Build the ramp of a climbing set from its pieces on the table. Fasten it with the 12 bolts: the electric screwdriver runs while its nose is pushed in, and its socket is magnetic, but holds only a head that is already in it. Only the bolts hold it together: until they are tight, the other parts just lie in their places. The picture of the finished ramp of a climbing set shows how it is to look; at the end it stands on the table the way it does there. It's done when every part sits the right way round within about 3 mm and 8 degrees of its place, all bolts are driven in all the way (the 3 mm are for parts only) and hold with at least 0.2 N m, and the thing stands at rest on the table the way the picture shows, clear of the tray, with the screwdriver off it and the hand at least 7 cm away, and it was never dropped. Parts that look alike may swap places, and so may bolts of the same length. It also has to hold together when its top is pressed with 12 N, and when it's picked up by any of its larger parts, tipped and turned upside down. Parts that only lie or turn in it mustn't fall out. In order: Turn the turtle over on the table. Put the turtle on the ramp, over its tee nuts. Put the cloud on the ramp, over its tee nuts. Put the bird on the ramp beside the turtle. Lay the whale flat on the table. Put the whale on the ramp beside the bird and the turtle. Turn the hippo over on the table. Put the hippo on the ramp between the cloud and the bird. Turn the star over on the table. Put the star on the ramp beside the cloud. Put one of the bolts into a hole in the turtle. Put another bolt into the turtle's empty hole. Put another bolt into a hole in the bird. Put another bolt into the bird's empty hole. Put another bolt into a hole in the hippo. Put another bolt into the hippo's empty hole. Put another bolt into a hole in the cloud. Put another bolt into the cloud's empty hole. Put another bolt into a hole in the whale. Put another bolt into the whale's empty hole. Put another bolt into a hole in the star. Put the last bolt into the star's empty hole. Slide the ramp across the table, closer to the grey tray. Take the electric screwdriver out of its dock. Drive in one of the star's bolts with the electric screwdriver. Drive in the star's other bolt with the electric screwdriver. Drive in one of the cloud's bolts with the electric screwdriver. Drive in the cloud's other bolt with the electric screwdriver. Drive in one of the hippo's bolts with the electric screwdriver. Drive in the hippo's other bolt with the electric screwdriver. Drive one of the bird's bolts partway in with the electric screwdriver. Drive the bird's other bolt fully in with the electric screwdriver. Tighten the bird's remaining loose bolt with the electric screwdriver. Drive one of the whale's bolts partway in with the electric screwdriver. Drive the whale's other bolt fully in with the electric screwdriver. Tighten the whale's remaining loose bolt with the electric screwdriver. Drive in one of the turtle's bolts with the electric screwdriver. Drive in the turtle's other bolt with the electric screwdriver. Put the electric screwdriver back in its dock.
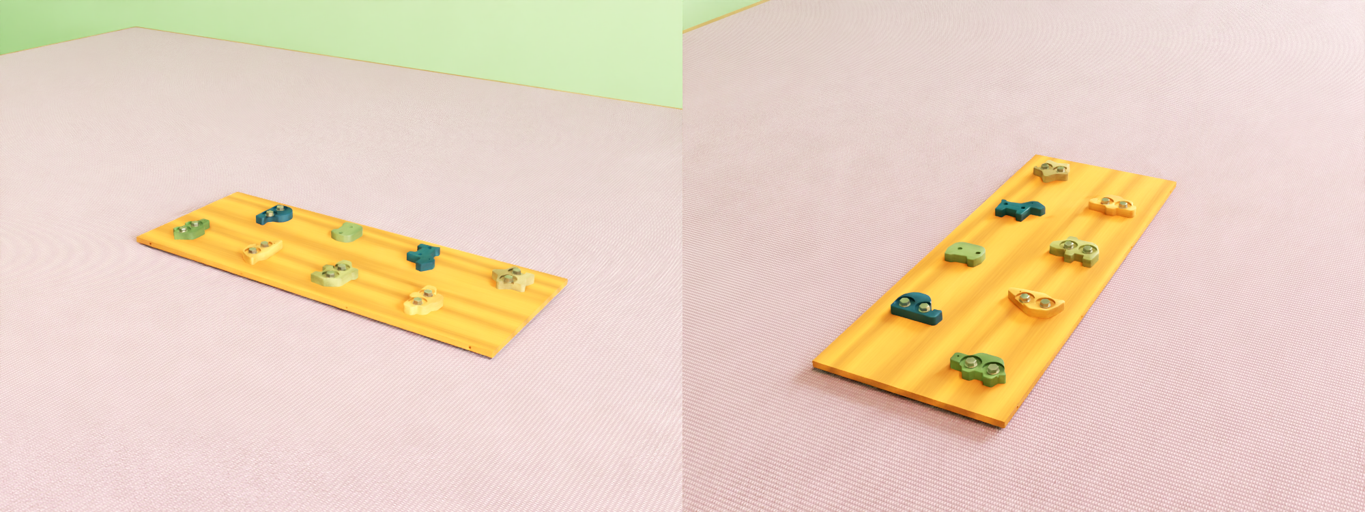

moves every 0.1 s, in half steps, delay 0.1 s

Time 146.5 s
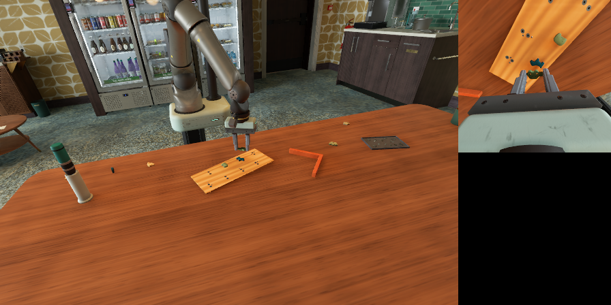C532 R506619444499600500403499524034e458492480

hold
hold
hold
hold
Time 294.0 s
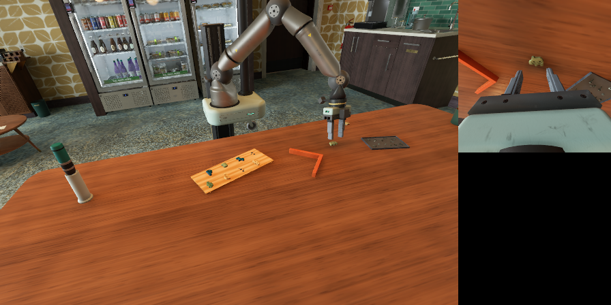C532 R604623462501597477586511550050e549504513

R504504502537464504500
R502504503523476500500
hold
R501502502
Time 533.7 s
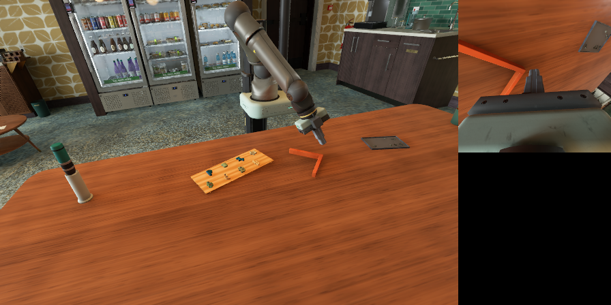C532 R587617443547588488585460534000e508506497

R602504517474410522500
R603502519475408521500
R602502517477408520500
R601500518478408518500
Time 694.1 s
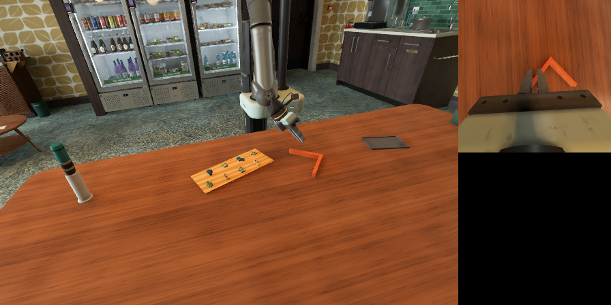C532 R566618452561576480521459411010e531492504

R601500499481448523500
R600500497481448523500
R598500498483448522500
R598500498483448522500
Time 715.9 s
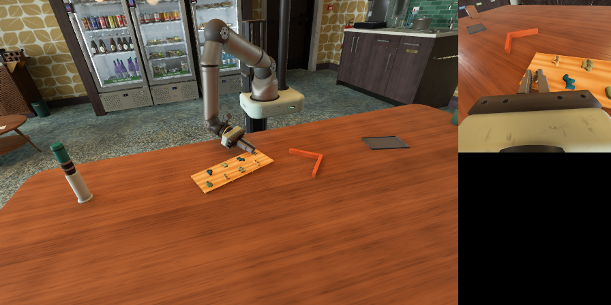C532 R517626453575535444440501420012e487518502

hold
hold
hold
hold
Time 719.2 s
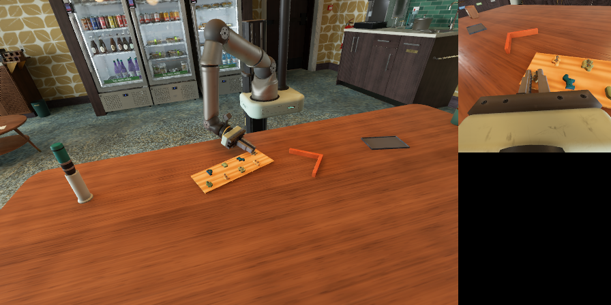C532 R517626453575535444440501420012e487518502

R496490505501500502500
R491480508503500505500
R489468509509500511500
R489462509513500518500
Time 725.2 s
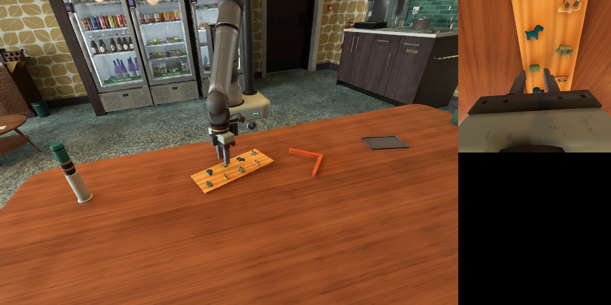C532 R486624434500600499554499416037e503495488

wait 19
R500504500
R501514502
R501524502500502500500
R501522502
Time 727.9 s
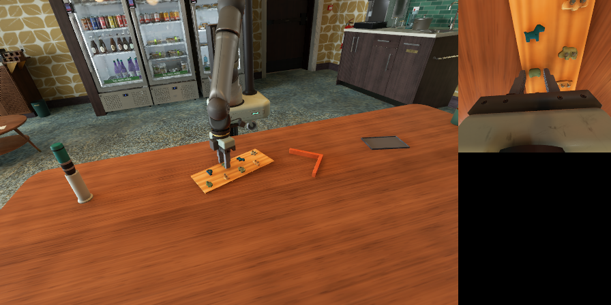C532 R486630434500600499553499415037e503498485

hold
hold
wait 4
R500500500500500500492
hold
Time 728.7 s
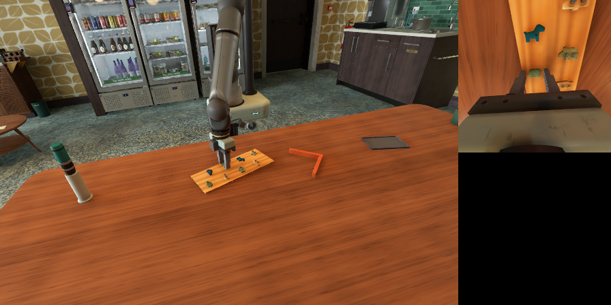C532 R486630434500600499553499416036e503498485

R500500500500500500492
hold
R500500500500500500492
hold
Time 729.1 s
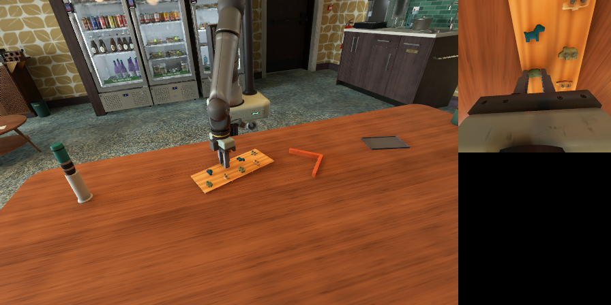C532 R486630434500600499553499416025e503498485

hold
hold
hold
hold
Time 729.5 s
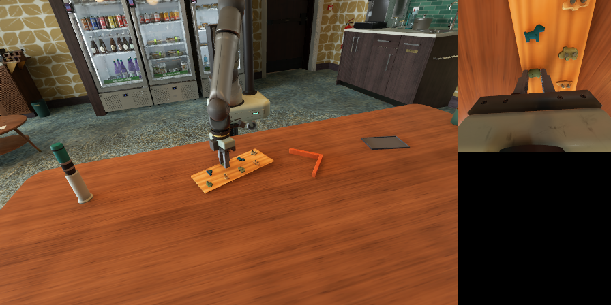C532 R486630434500600499553499415025e503498485

hold
hold
hold
hold
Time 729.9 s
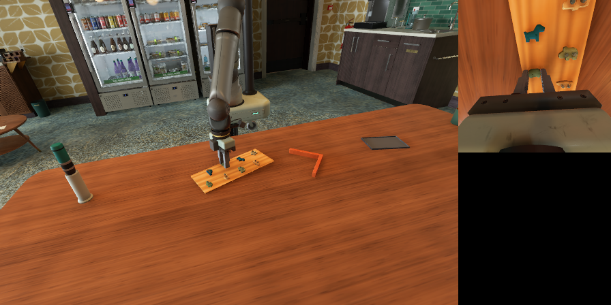C532 R486630434500600499553499415025e503498485

hold
R502500499
R514500492500496500500
R530500485500490500500
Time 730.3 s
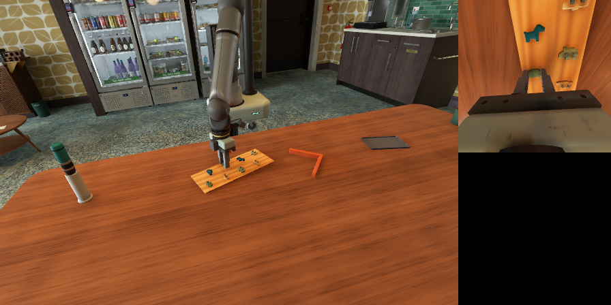C532 R486630434500600499554499416025e503498485

R539500480500486500500
R543502478500486500500
R544502477500486500500
R546502476500486500500
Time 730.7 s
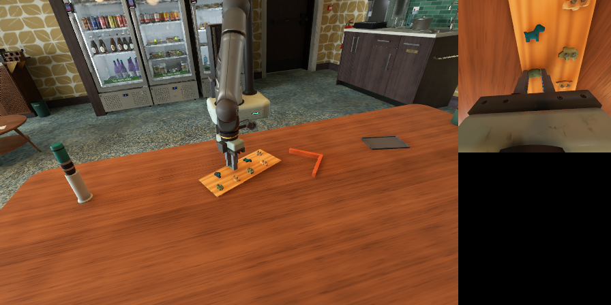C532 R495630429500600499562499421025e506500484

R544502477500486500500
R544502477500488500500
R546502476500488500500
R546502476500486500500
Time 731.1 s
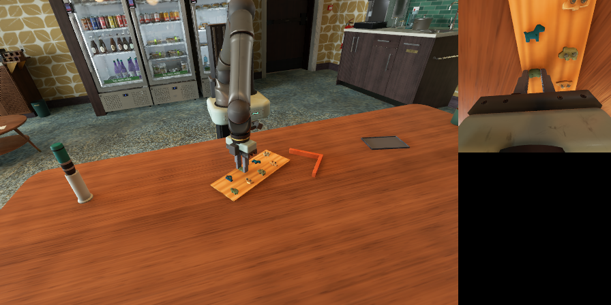C532 R504630424500600499569500428025e511502483

R546502476500486500500
R546502476500486500500
R546502476499486498500
R545502478499488498500
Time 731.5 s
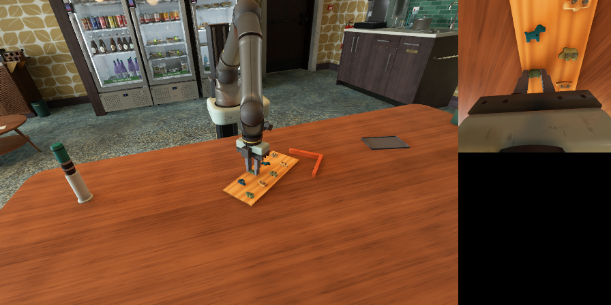C532 R513630419500600500576500435025e516505481

R546502476499488498500
R546502476499488498500
R546502476499488498500
R544502477499488498500
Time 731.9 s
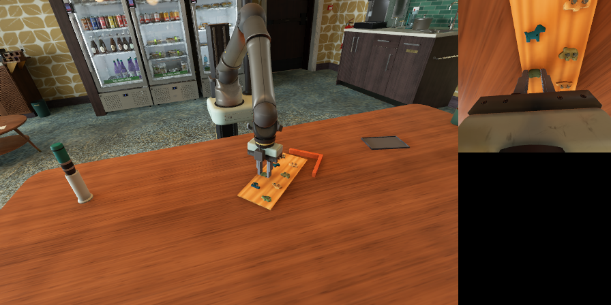C532 R524630414500600500582500443025e520509480

R540502477499488498500
R535502480497490499500
R519502489498494501500
hold
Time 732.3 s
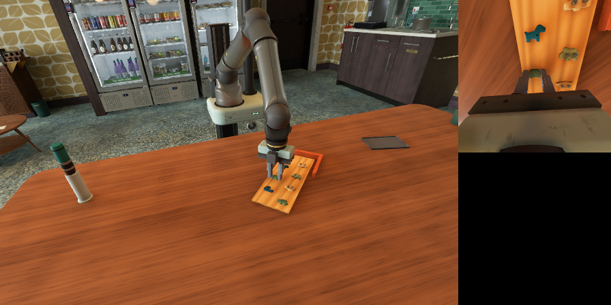C532 R532630410500600499587500450025e523512478

hold
hold
hold
hold
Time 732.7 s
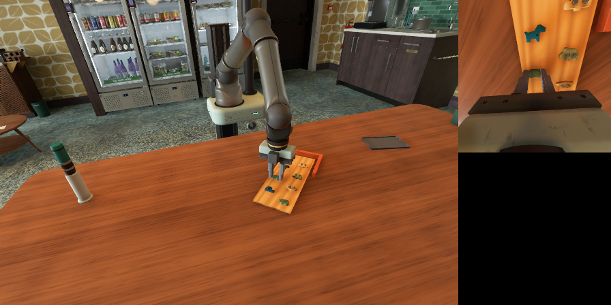C532 R532630410500600499587500450025e524513478

hold
hold
hold
hold
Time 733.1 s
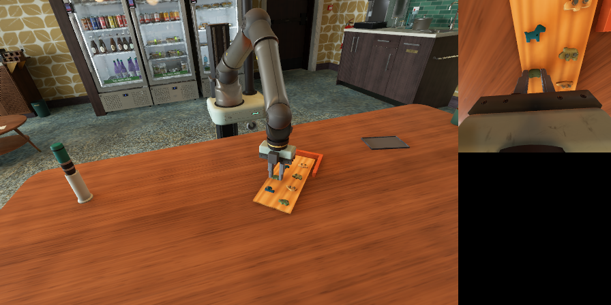C532 R532630410500600499587500450025e524513478

hold
hold
hold
hold
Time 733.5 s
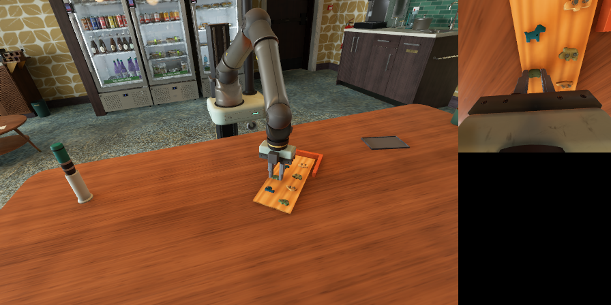C532 R532630410500600499587500450025e524513478

hold
hold
hold
hold
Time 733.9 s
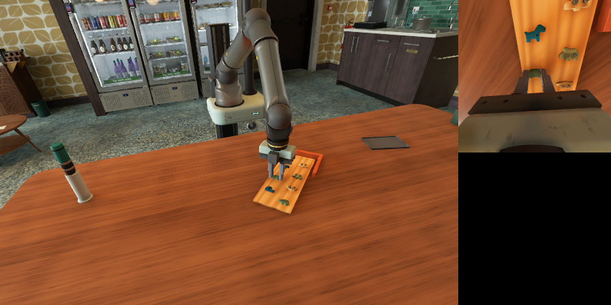C532 R532630410500600499587500450025e524513478

hold
hold
hold
hold
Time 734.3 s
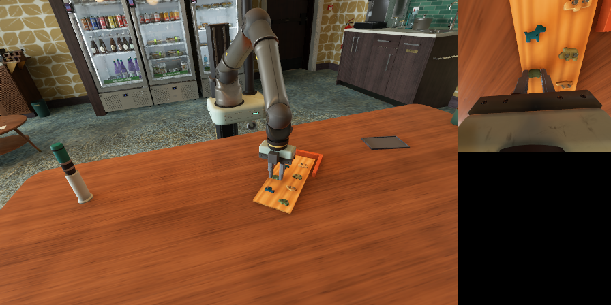C532 R532630410500600499587500450025e524513478

hold
hold
R502502499
R507502500
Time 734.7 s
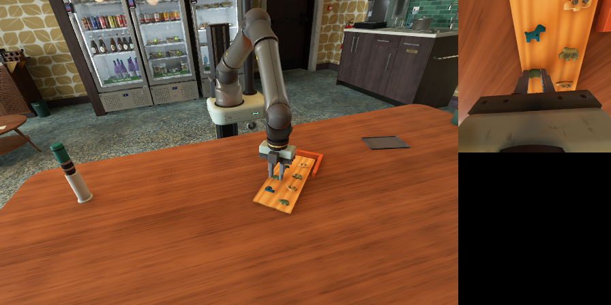C532 R532630410500600499587500450025e524513478

R513502502
R515502503501498497500
R515502503
R515502503
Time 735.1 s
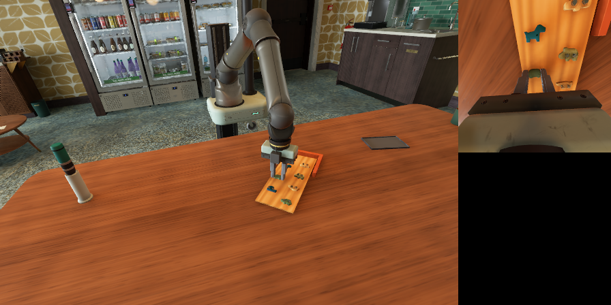C532 R534630410500600499587500451025e524513478

R516502504
R512502505500500500500
R506500503
hold
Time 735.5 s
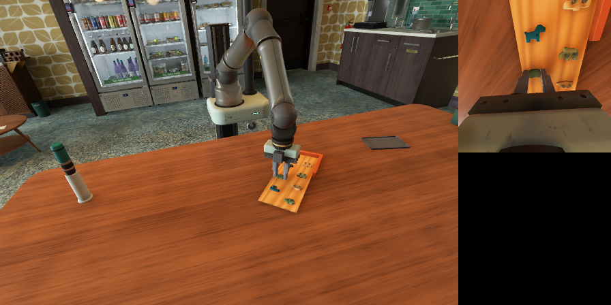C532 R536630410500600499587500451025e526513479

R505500501
hold
hold
hold
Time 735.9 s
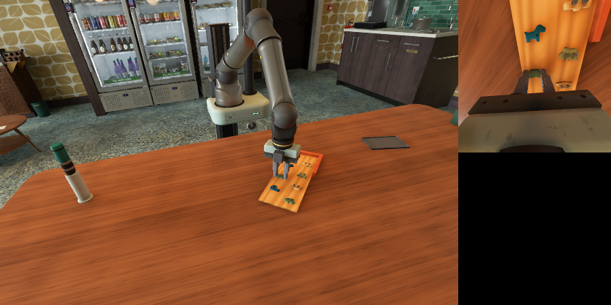C532 R537630411500600499587500451025e526513479

hold
hold
R507502500499500498490
R504500500
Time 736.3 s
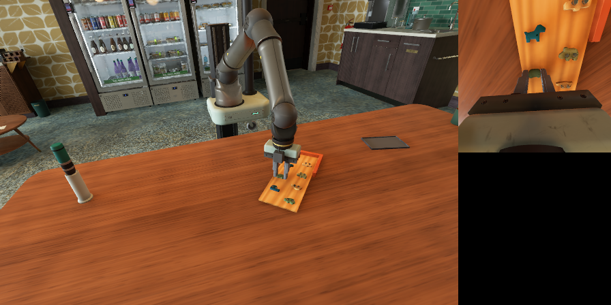C532 R537630411500600499587500451025e526513479

R500500500500500500514
R500500500500500500512
hold
R497500499
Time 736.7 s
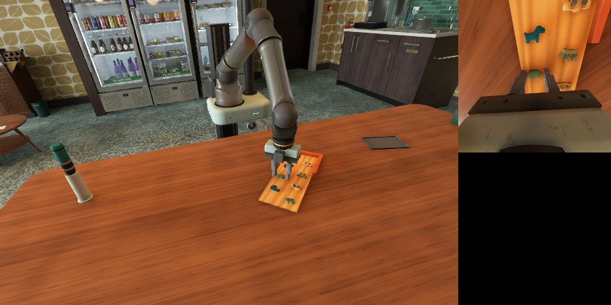C532 R537630411500600499587500452037e526513479

R497500499
hold
hold
hold
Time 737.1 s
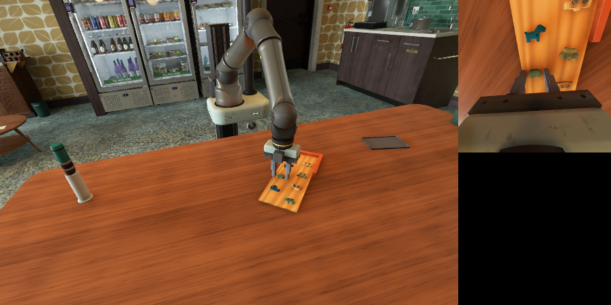C532 R537630411500600499587500451037e526513479

hold
hold
hold
hold
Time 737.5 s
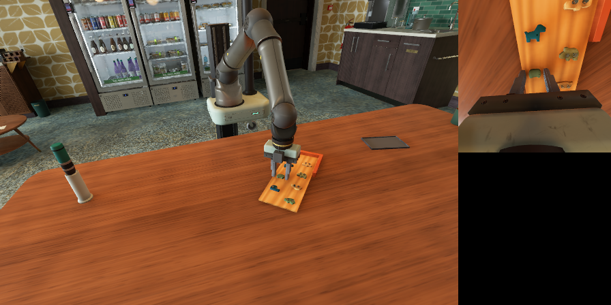C532 R536630411500600499587500451037e526513479

hold
hold
hold
hold
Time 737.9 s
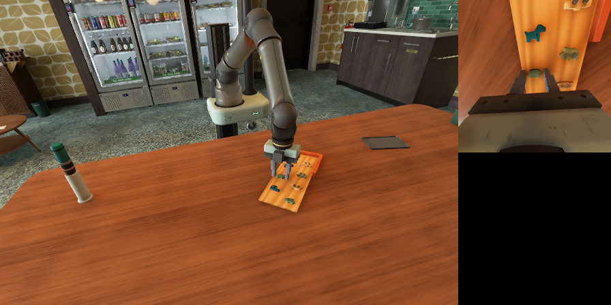C532 R536630411500600499587500451037e526513479

hold
hold
hold
hold
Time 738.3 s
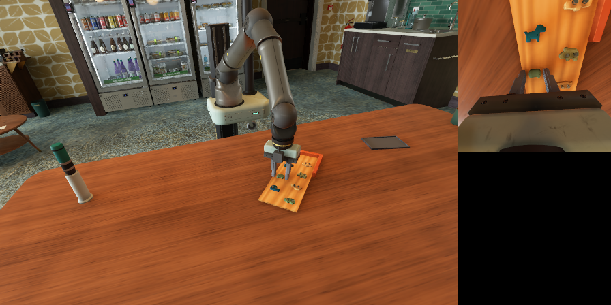C532 R536630411500600499587500451037e526513479

hold
hold
hold
hold
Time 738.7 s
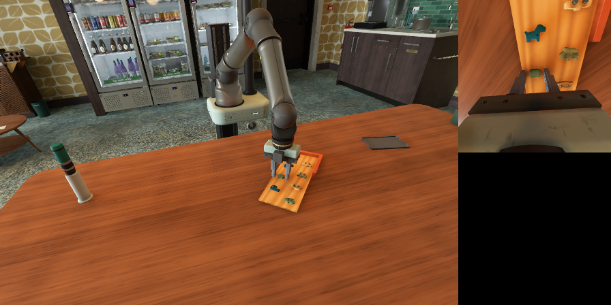C532 R536630411500600499587500451037e526513479

hold
hold
hold
hold
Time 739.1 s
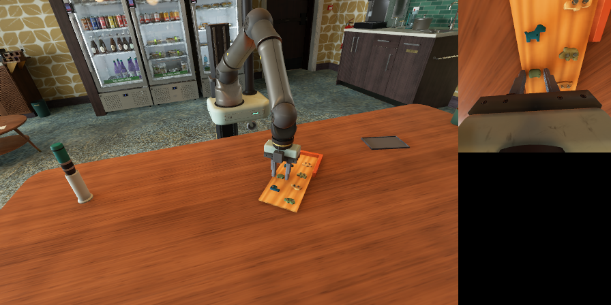C532 R536630411500600499587500451037e526513479

hold
hold
hold
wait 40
R500494500
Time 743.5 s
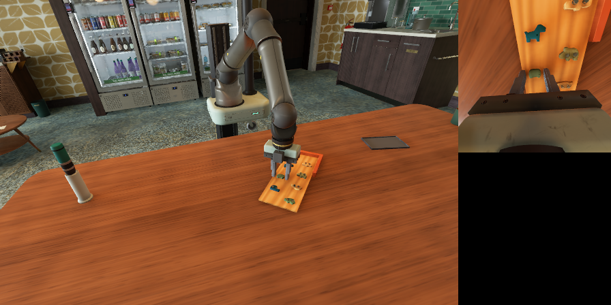C532 R536630411500600499587500451037e526513479

R500484500
R498472501
R499464503
R501464502
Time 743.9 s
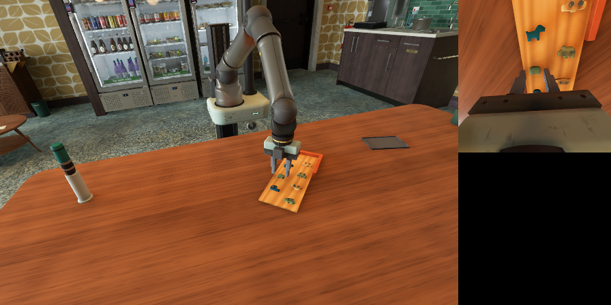C532 R536626411500600499587500451037e525511480

R502470499
R500480500
R500490500
hold
